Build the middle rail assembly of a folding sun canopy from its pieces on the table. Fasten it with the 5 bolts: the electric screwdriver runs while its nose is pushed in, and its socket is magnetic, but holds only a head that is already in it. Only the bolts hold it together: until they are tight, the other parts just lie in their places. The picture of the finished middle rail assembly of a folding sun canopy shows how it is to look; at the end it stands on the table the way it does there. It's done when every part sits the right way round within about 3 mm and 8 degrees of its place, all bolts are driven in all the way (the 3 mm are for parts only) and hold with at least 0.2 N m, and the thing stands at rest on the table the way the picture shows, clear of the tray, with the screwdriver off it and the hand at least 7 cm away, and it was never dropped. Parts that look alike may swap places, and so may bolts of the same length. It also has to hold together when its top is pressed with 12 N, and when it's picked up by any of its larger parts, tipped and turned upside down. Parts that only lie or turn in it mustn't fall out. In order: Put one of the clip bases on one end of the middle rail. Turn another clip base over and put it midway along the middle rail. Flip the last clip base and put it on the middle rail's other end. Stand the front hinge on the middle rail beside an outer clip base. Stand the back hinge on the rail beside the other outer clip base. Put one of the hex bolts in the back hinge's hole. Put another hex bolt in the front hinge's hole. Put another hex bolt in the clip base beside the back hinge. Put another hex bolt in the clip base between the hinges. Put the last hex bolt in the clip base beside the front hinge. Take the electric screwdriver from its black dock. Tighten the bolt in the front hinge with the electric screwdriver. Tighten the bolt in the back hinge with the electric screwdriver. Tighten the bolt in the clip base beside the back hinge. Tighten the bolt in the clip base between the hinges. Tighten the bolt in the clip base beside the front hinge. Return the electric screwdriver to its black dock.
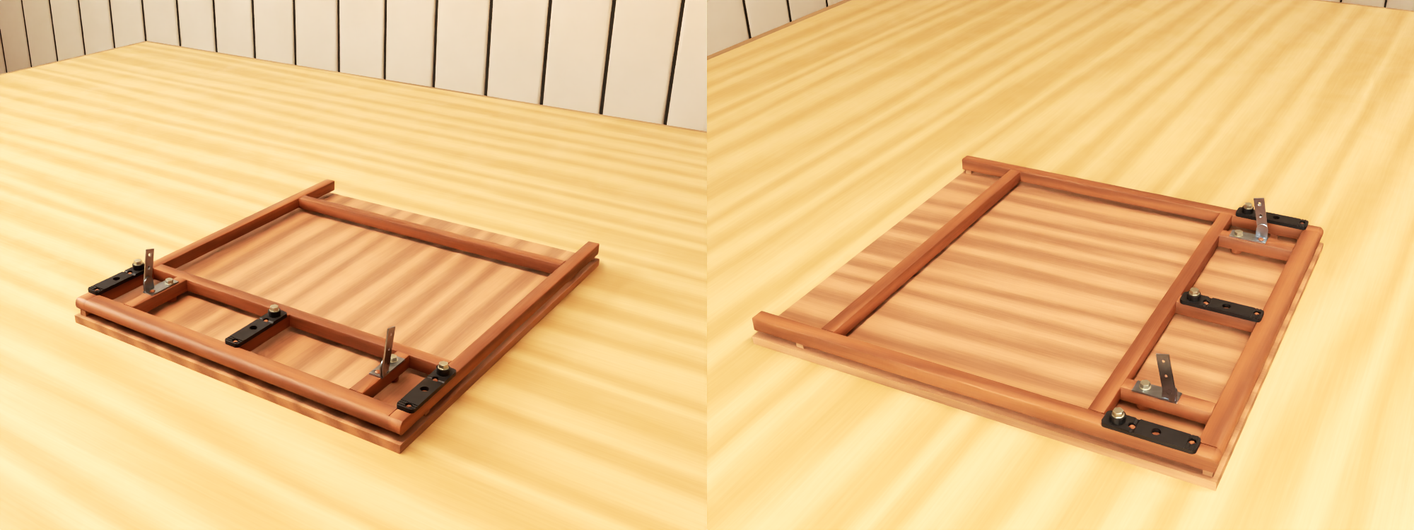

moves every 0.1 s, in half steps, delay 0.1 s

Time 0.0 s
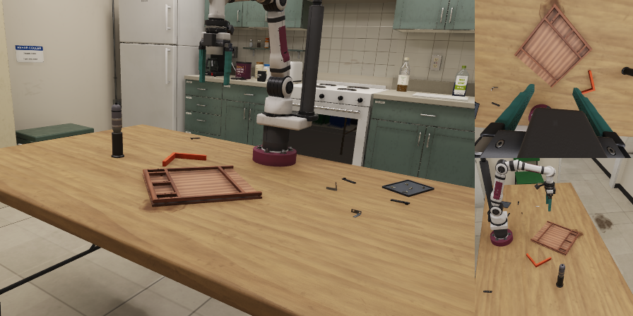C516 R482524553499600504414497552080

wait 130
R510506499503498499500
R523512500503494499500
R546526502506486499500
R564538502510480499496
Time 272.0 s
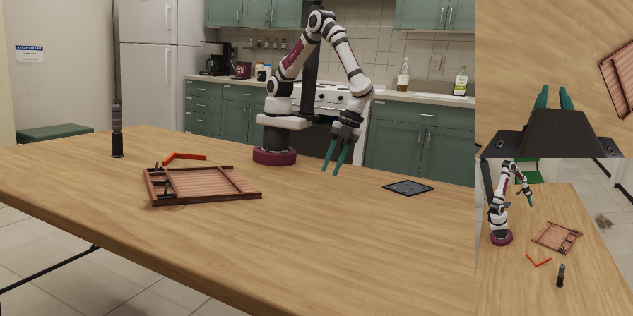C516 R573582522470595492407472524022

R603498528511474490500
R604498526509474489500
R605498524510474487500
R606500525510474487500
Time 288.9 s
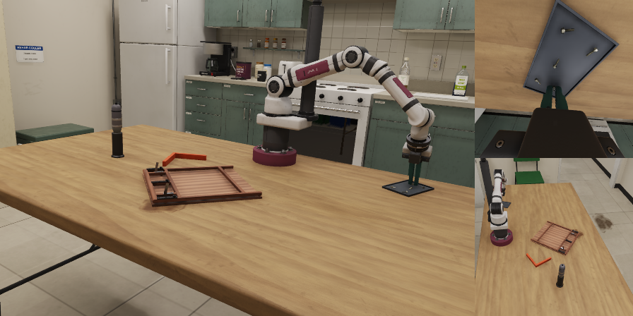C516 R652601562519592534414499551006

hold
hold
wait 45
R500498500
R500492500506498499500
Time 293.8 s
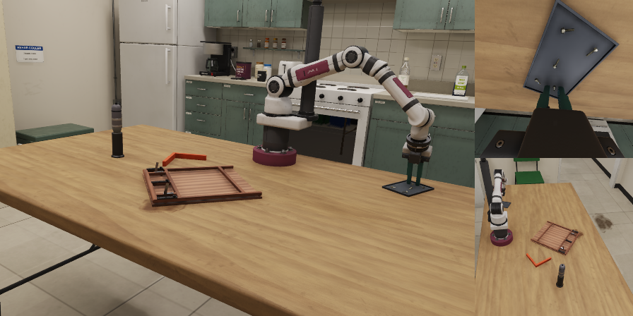C516 R652601562519592534414499551016

R500484500517496492500
R501480498533494485500
R501482498547492477500
R499486497557492469500
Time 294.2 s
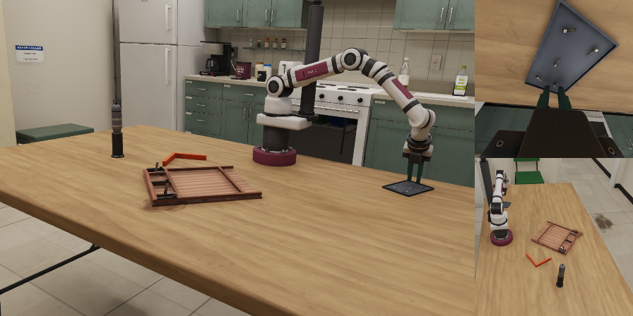C516 R652598561523586546413497549016

R497492498556494466500
R496498500550496468500
R496506500536498475500
R496512500520500486500
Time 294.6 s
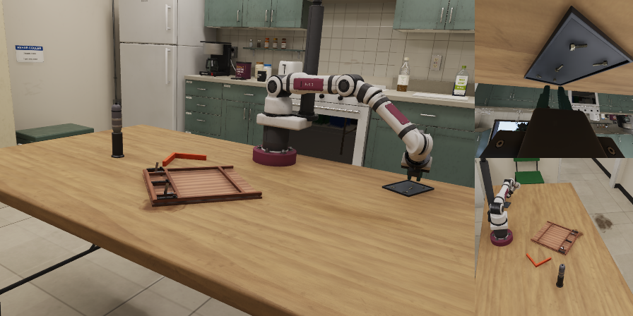C516 R651597560536555575410499543016

R497510501
hold
R500502500501500498500
hold
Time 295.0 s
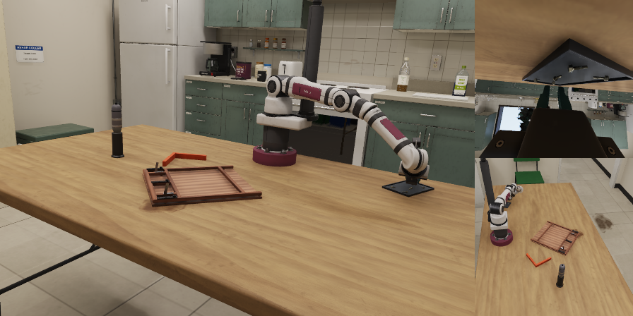C516 R651599560539546580410500543016

hold
hold
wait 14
R500502500500502500500
hold
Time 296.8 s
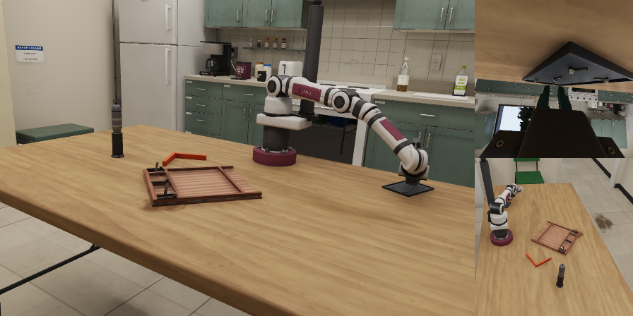C516 R651599560539545580410501543016

R501502498500504500500
R503502499500504500500
R500502500500504500500
R500502500500504500500
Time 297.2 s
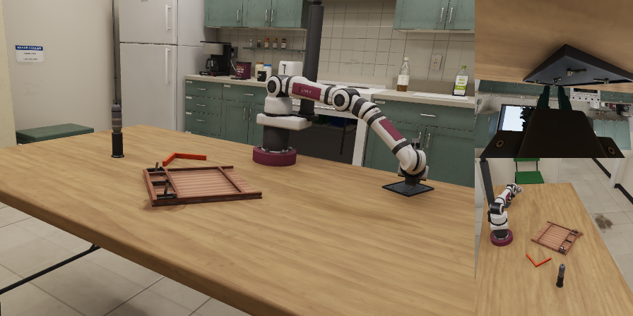C516 R651599560541545579411501545016

R501502498500504500500
hold
R500502500500504500500
hold
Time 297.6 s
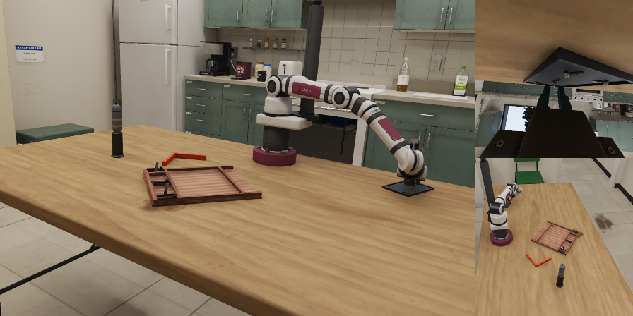C516 R651600560543545578412501548016

R500504500
R501506498
R500506500
R500506500500502500494
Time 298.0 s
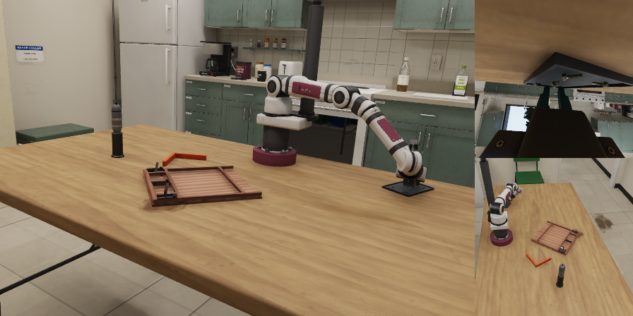C516 R651601560544545577413501549016

hold
R500504500499500502500
hold
R499504502500500500490
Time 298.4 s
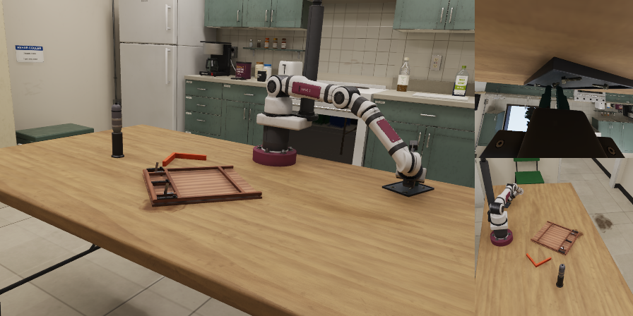C516 R651601560545545577413501550010

R499504502500500500500
hold
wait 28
R497500501499500502500
R494492499
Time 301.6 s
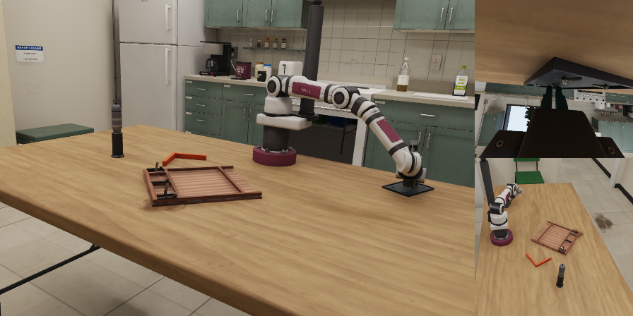C516 R651601560545545577413501550006

R484478492500502507500
R464464483502504513500
R442456472503506518500
R423454465503508523500
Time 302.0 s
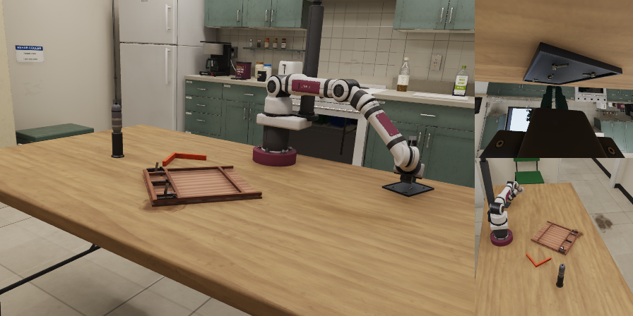C516 R647597558544547576414497552006

R411458465501508524500
R408462467501510524500
R405466468500510526500
R402472465499510525500
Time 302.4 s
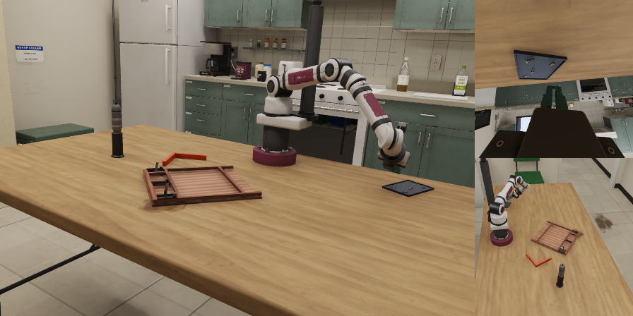C516 R629587551543554573421483559006

R400476464499512525500
R397482465496512526500
R395488464494512525500
R395490464494512525500
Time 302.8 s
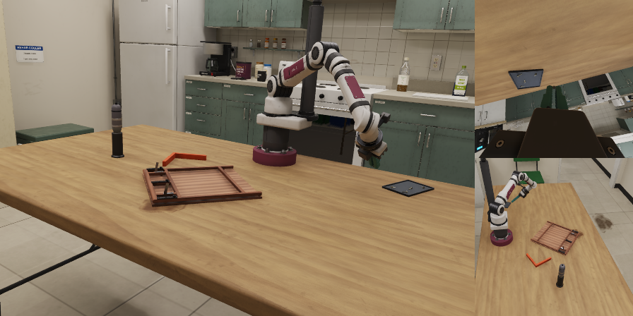C516 R608581544539563567431471567006

R395494464494514525500
R394500466494514525500
R396502467494514525500
R396502467493514524500
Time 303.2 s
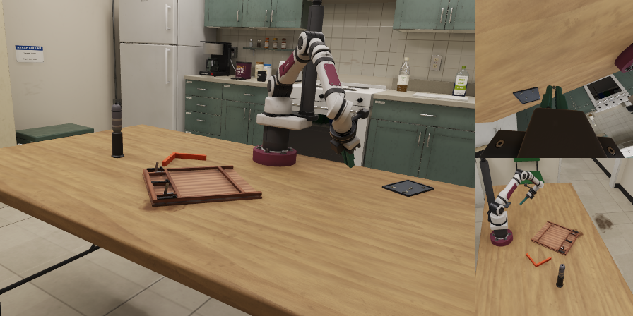C516 R586580537535571560445464575006

R396502467493516524500
R398500468493516524500
R396500467492516525500
R396502467492516525500
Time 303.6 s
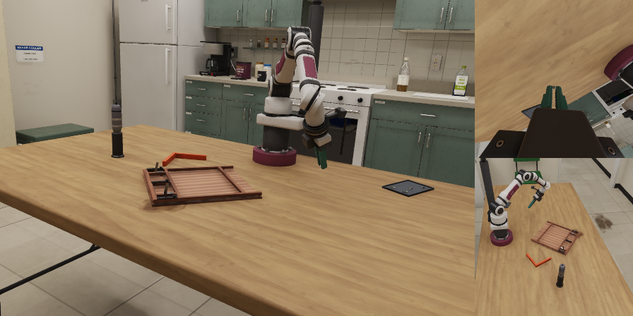C516 R564579530530580552461460583006

R395502468492516525500
R394498470492516525500
R393494472490516524500
R393492472490516524500
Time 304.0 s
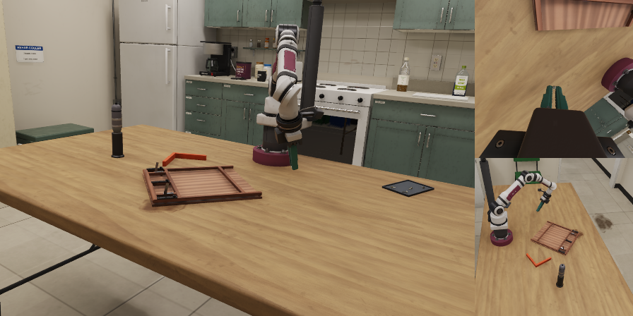C516 R542579524522587544478460589006

R393492472489516526500
R390492473489516526500
R387492473489516526500
R389496474488516528500
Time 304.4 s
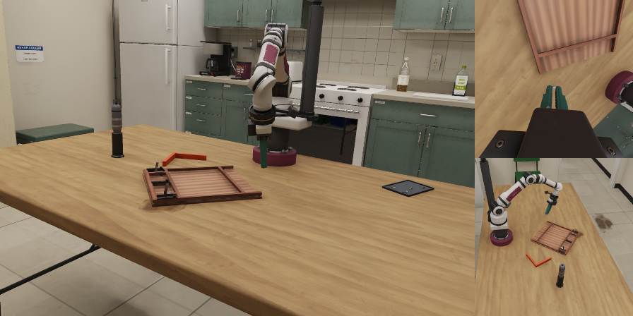C516 R519577519512593535496465594006

R391502475488516528500
R394508475486516527500
R395514473486518527500
R395518473486518527500
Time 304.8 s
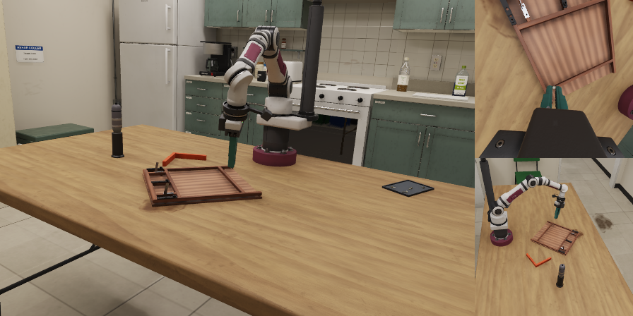C516 R497577514498596526514474596006

R395526473487516525500
R395534473487516525500
R401540477487516525500
R413540482486514522500
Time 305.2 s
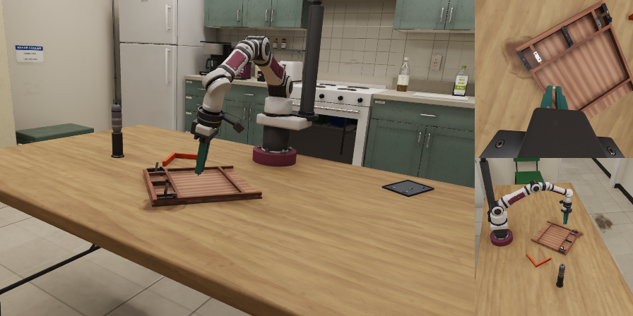C516 R475582509484597519530486594006

R433538487490512517500
R460528489494506510500
R479518492497502505500
R490508496498502503500
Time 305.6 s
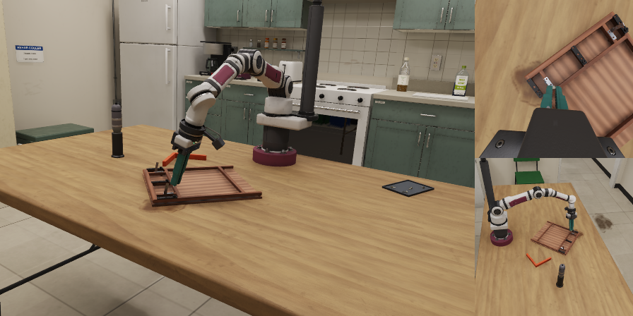C516 R462590507475596515538496592006

hold
hold
hold
hold
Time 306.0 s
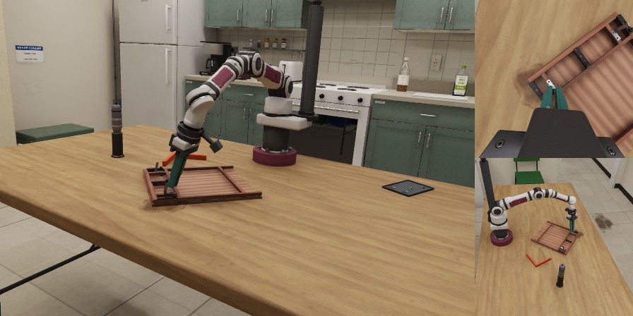C516 R461591506474595514539497592006

hold
hold
hold
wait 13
R501504498
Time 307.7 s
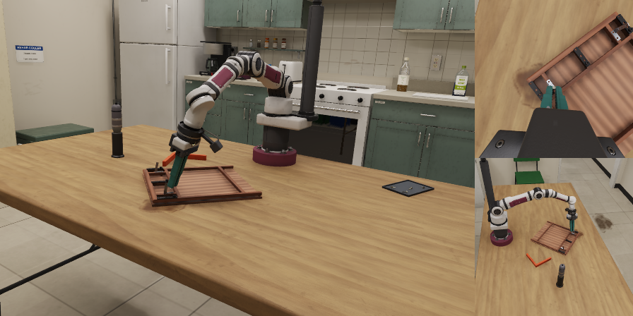C516 R461591506474595514539497592006

R501510498498498499500
R501510498
R501506498
hold
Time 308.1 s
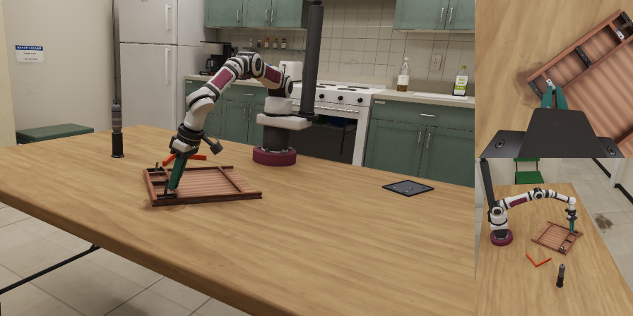C516 R461593506474596513538497592006

hold
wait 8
R500500500501500498500
hold
R500502500503500499500
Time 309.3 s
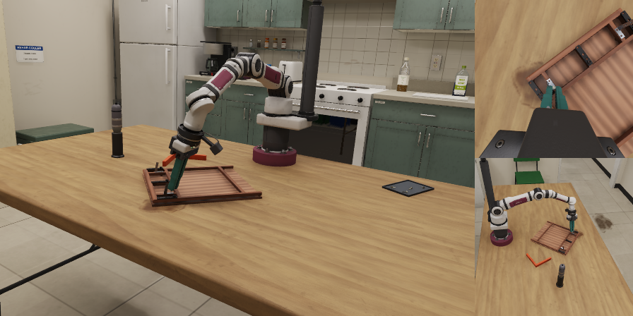C516 R461593506475596514539497592006

R500502500503500499500
hold
hold
R500502500
R500506500
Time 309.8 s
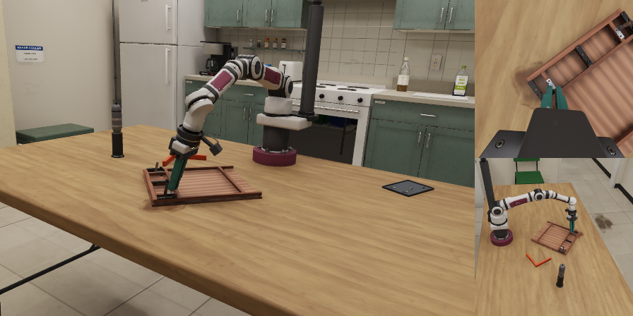C516 R461593506475596515539496592006

R500506500
R500506500
R500506500
R500506500
